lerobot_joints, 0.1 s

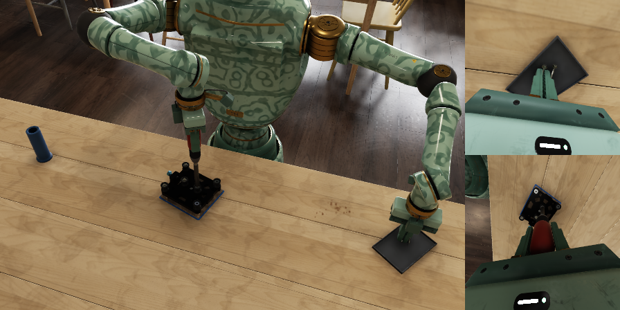R joints 119 13 -96 92 -108 106 -75, 486 -9 224, 0 1 -100, 87 50 0, 34. L joints 90 79 -99 82 -112 81 155, 450 560 15, 0 0 -100, 8 100 0, 3. Torso joints 235. Base. Camera 1168 294 917, -68 -20 -71, -30 95 2
{"right_j1.pos": 118.8, "right_j2.pos": 13.4, "right_j3.pos": -95.8, "right_j4.pos": 92.3, "right_j5.pos": -107.7, "right_j6.pos": 105.5, "right_j7.pos": -75.5, "right_grip.pos": 31, "left_j1.pos": 89.5, "left_j2.pos": 79.2, "left_j3.pos": -98.7, "left_j4.pos": 81.9, "left_j5.pos": -112.5, "left_j6.pos": 80.9, "left_j7.pos": 155.2, "left_grip.pos": 2, "t1.pos": 235.3, "forward.pos": 0.0, "left.pos": 0.0, "turn_left.pos": 0.0}

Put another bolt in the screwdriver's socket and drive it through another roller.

{"right_j1.pos": 118.9, "right_j2.pos": 13.3, "right_j3.pos": -95.8, "right_j4.pos": 92.3, "right_j5.pos": -107.6, "right_j6.pos": 105.7, "right_j7.pos": -75.6, "right_grip.pos": 0, "left_j1.pos": 89.5, "left_j2.pos": 79.1, "left_j3.pos": -98.8, "left_j4.pos": 81.8, "left_j5.pos": -112.4, "left_j6.pos": 80.8, "left_j7.pos": 155.2, "left_grip.pos": 0, "t1.pos": 235.3, "forward.pos": 0.1, "left.pos": 0.0, "turn_left.pos": 0.0}
